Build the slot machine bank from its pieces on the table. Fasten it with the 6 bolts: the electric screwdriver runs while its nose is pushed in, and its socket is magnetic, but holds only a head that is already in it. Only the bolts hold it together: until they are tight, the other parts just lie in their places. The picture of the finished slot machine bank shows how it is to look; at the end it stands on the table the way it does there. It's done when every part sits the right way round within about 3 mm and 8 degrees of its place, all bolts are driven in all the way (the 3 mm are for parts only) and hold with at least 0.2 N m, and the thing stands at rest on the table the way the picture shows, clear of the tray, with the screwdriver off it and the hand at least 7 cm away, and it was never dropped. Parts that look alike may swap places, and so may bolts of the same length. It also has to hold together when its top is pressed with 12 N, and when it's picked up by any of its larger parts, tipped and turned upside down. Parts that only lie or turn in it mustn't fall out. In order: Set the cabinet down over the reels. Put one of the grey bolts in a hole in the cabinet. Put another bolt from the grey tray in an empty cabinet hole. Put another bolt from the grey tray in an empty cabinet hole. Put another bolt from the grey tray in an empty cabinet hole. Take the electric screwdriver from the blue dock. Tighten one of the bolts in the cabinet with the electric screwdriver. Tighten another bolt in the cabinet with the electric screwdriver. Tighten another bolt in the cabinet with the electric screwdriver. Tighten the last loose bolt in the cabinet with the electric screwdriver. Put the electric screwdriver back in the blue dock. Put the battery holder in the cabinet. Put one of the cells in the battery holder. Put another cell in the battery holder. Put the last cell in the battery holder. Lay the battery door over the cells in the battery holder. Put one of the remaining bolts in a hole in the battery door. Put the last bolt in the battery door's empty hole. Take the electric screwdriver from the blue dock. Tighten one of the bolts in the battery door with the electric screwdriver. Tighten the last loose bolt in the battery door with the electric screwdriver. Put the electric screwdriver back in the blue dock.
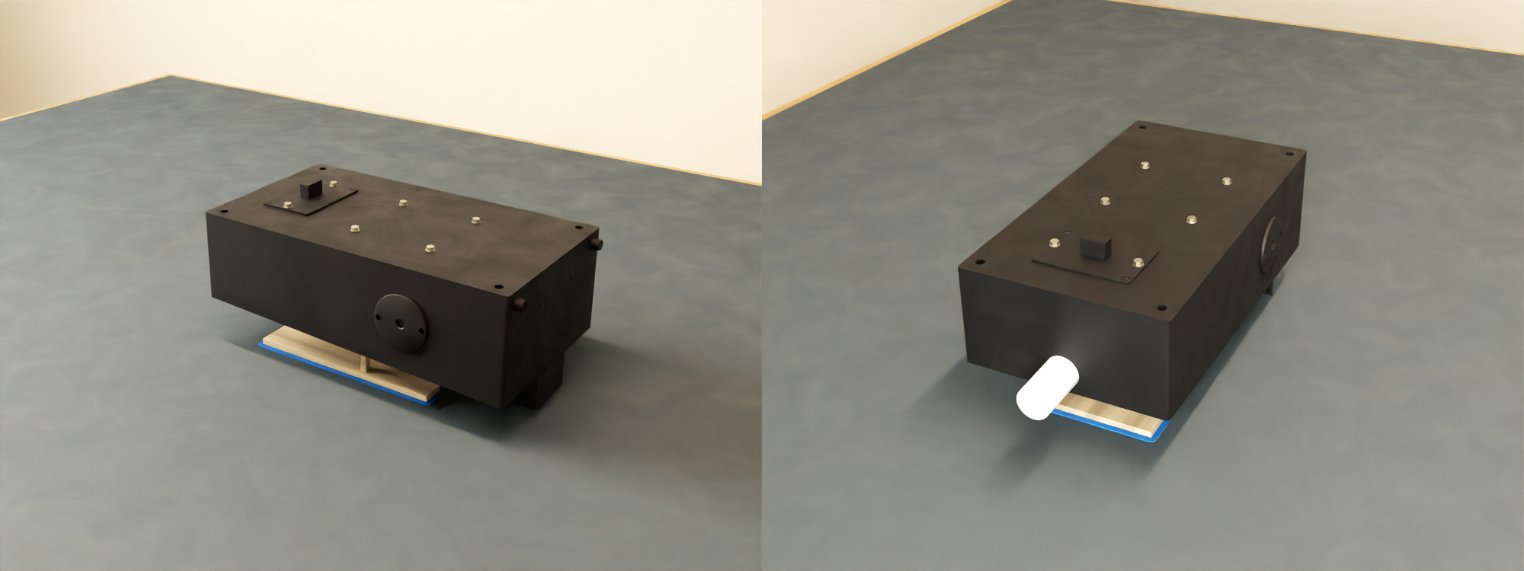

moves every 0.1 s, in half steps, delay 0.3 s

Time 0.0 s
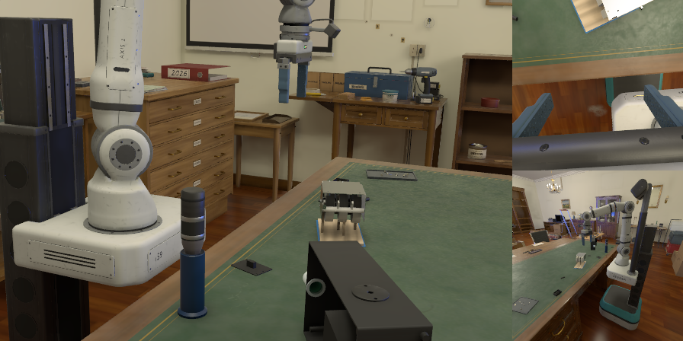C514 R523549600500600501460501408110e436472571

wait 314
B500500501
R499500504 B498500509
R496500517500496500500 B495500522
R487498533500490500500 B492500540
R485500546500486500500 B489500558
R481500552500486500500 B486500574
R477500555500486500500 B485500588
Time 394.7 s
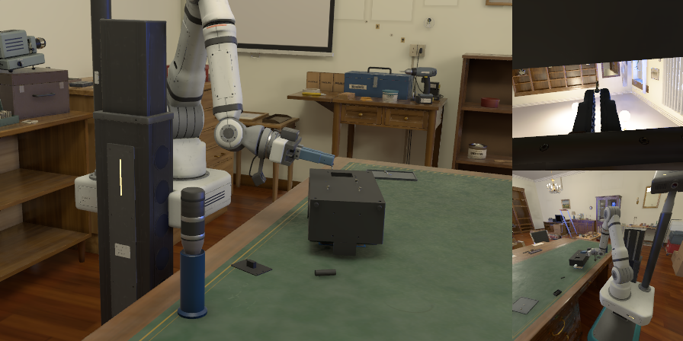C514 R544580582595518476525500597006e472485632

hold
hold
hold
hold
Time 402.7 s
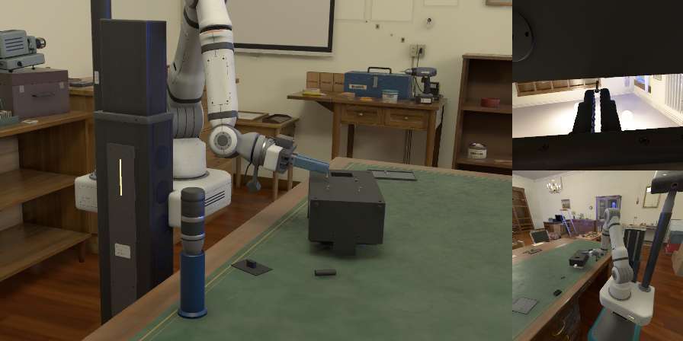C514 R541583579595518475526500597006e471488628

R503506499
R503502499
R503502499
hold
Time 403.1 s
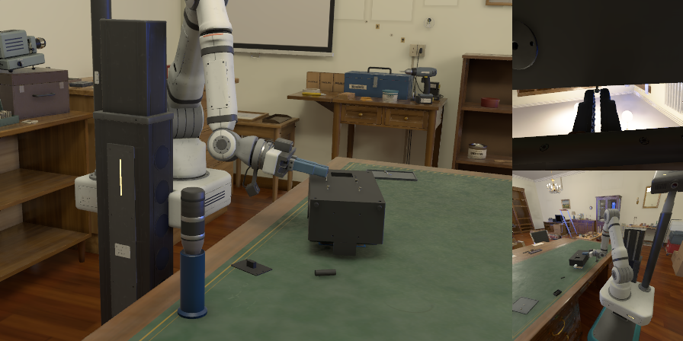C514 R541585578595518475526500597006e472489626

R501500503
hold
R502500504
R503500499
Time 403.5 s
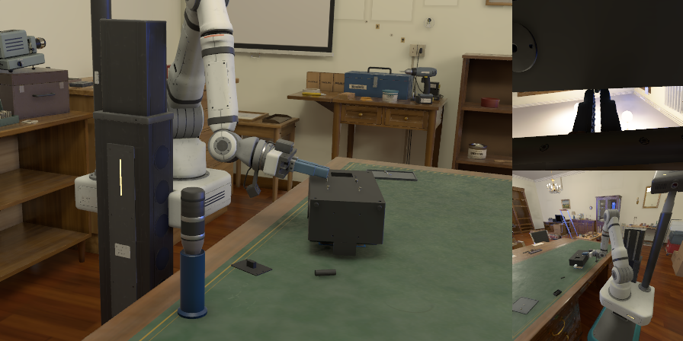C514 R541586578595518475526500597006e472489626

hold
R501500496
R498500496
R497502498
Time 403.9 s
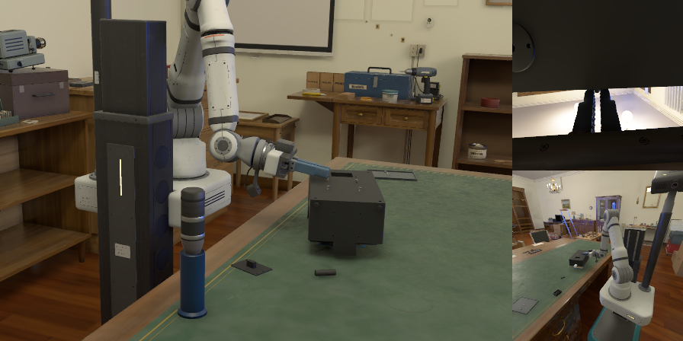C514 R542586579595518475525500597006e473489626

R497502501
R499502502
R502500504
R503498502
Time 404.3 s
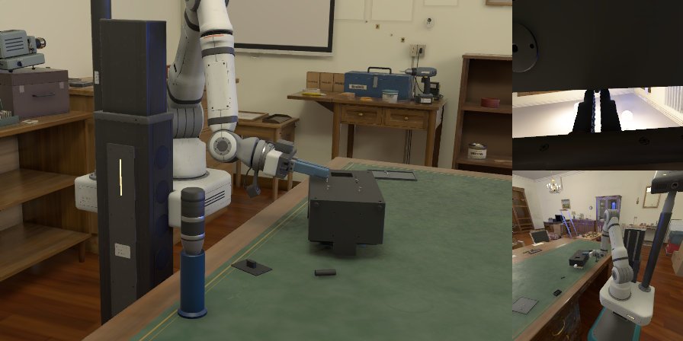C514 R541586578595517475526500597006e472489626

R503498499
R502500497
R499500497
R498500499
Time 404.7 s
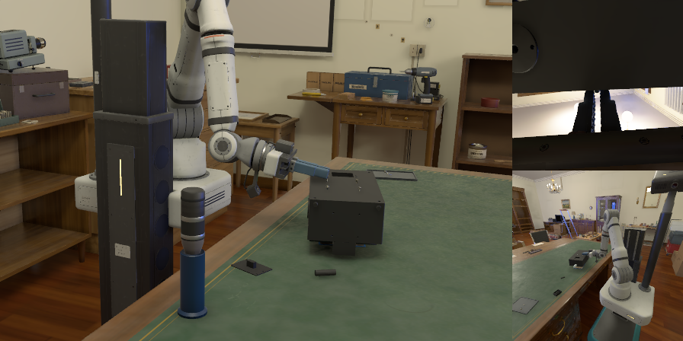C514 R542586578595518475526500597006e472489626

R497500501
R498500503
hold
R501500503
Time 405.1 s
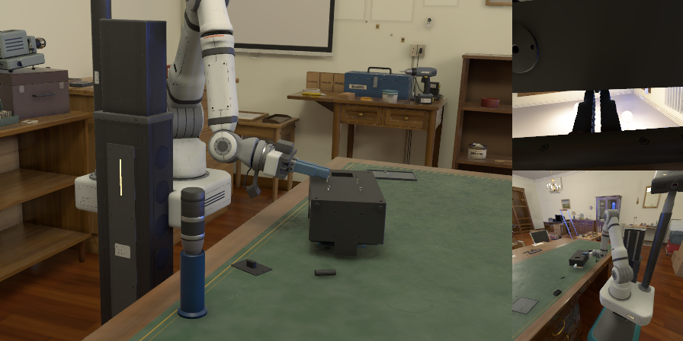C514 R541586578595518475526500597006e472489626

R503500502
R503502499
R499502497
hold
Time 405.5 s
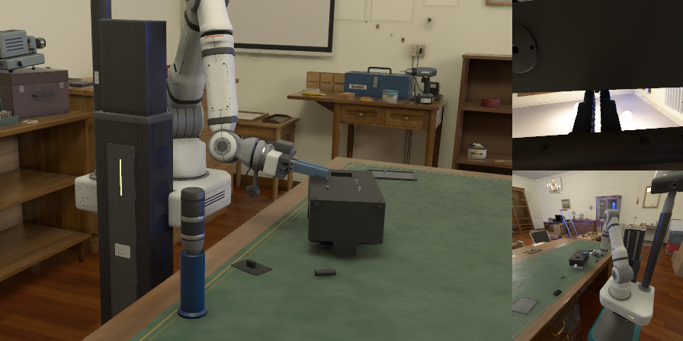C514 R541586578595518475526500597006e472489626

R497500501
R499500502
R500502500
hold
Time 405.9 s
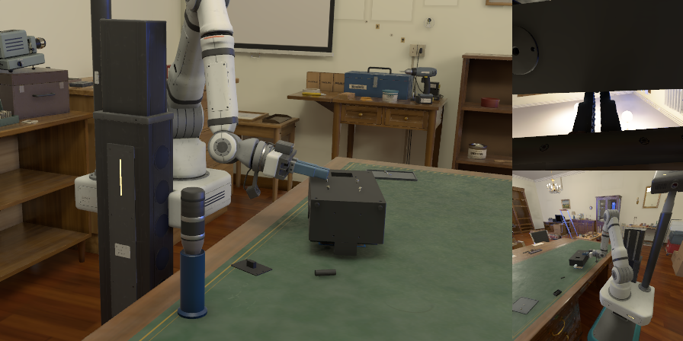C514 R541586578595518475526500597006e472490625

R500502500
R500502500
hold
hold
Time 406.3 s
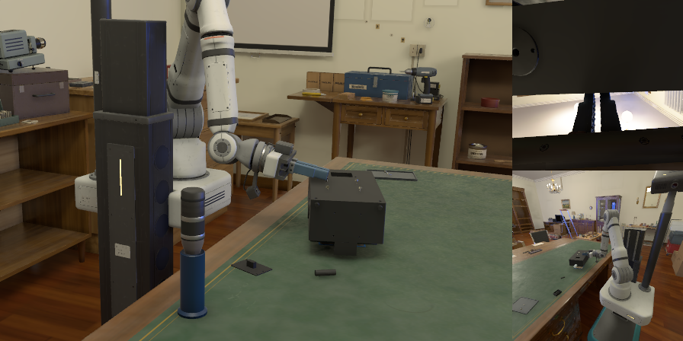C514 R541587578595518475525500597006e473490625

hold
hold
hold
hold
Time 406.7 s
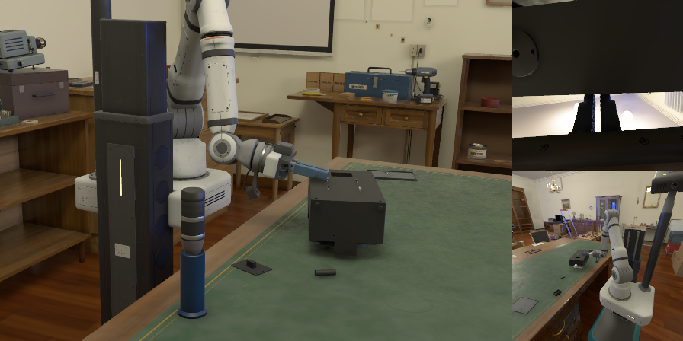C514 R541587578595518475526500597006e473490625

hold
hold
hold
hold
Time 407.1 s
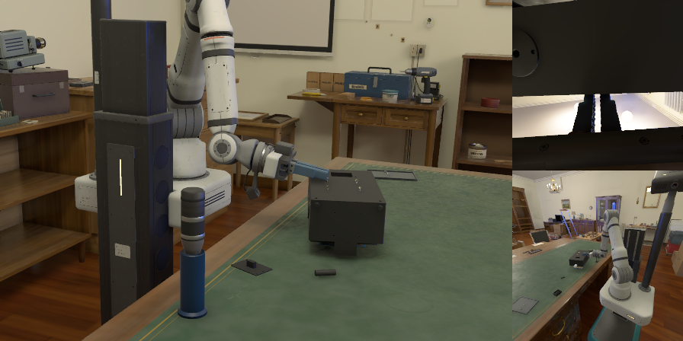C514 R541587578595518475526500597006e473490625

hold
hold
hold
hold
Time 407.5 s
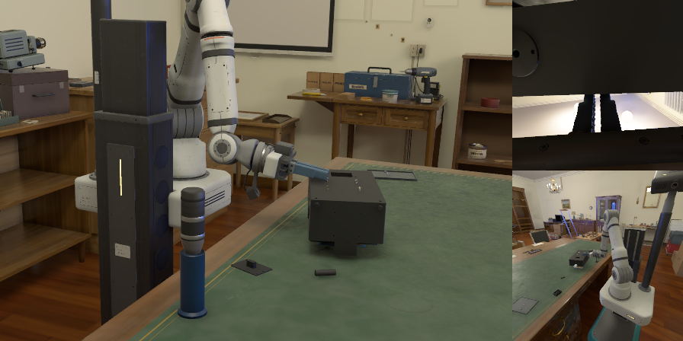C514 R541587578595518475526500597006e473490625

hold
hold
hold
hold
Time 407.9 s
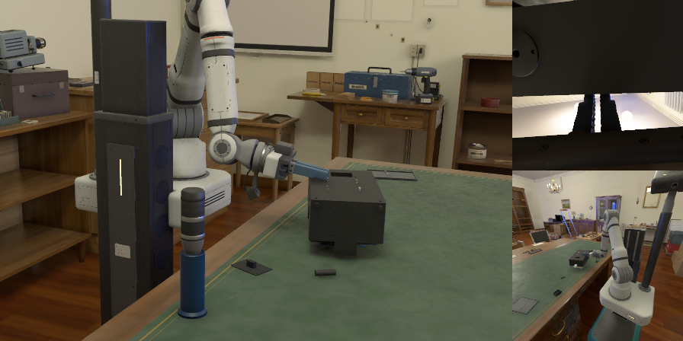C514 R541587578595518475526500597006e473490625

hold
hold
R500500500502500501514
R500500500502500501509
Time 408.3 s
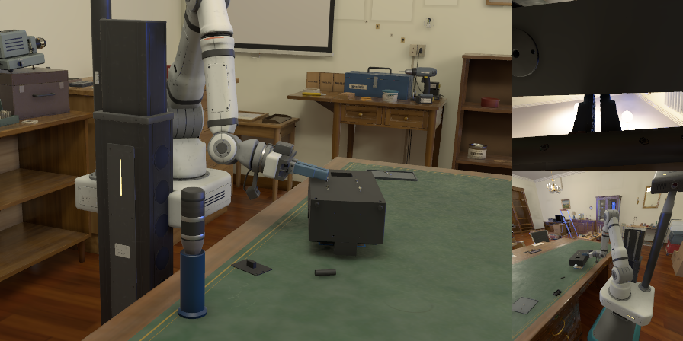C514 R541587578595518475526500597006e473490625

hold
hold
hold
hold
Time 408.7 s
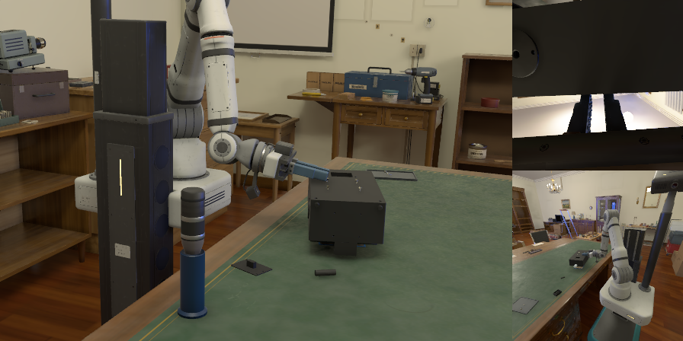C514 R541587578595518475526499597015e473490625

hold
hold
hold
hold
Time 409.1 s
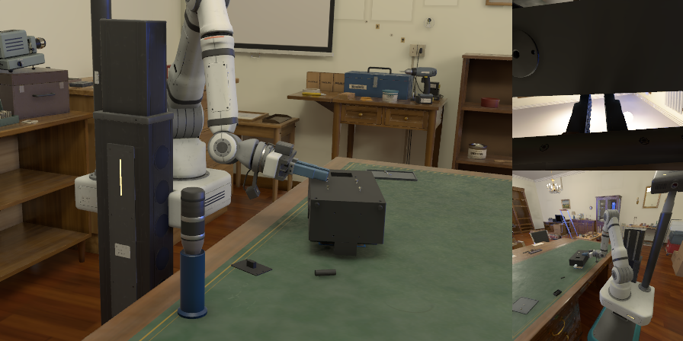C514 R541587578595518475526499597015e473490625

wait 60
R502492504
R504476508
R510462524496498502500
R518458551488498506500
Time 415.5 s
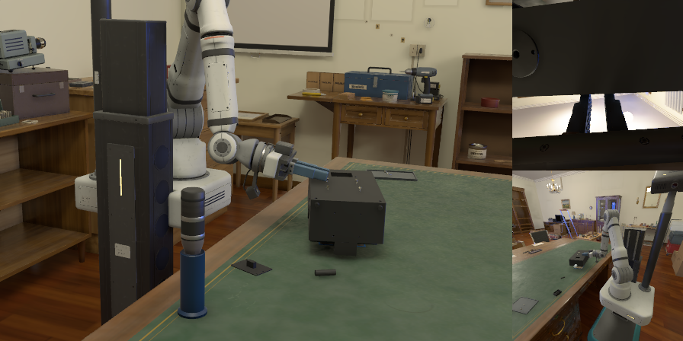C514 R541587578595518475526499597015e473490625

R524466567481496514500
R525476566475492519500
R521486554472490522500
R517490546471490521500
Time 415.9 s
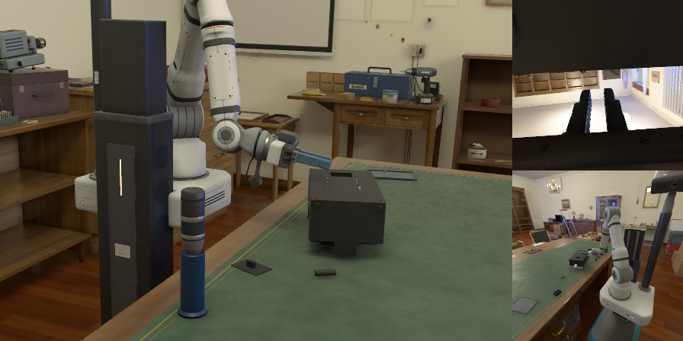C514 R544580584595519475525504597015e472485634

R513492541471490521500
R511492537471488521500
R511494537472488522500
R511496537472486522500
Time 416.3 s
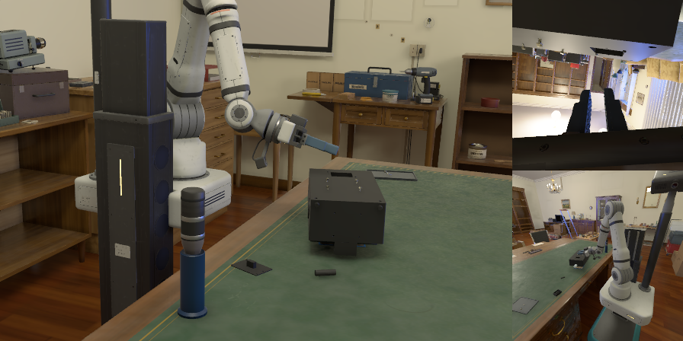C514 R549577596593529476516526595015e470478648

R512498535472486522500
R512498532472484522500
R511496534474484521500
R511496534474484521500
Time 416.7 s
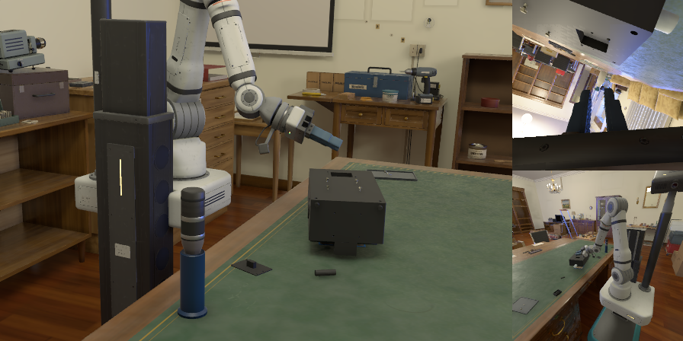C514 R551575604589540477502546589015e467475658

R511496534474482521500
R513498533475480522500
R513496533475480522500
R513496533476480520500
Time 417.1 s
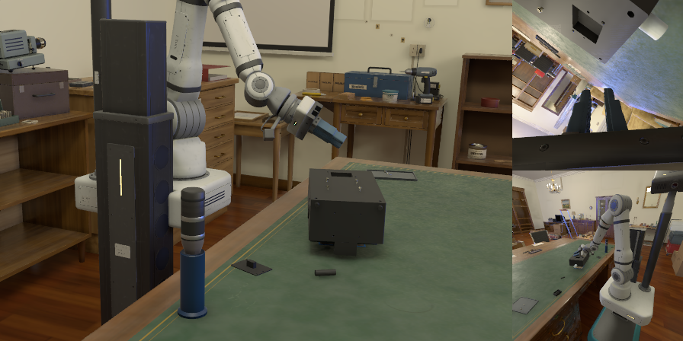C514 R554575611584550478484562577015e464474666

R511496534476480520500
R512496532476478520500
R511496534478478521500
R508498535479478520500
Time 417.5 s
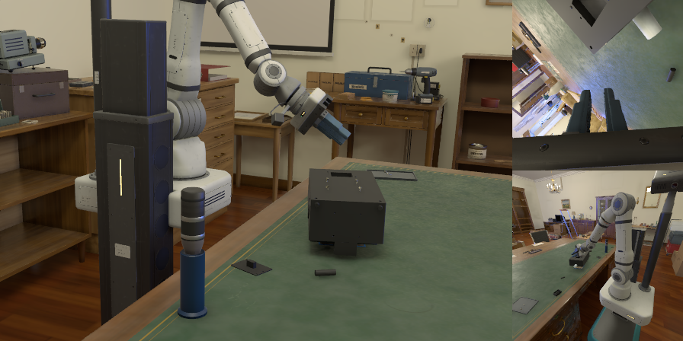C514 R557574618578559480463570561015e461473671

R507496532481478516500
R506498526484480516500
R506498523485484514500
R504498522488484511500
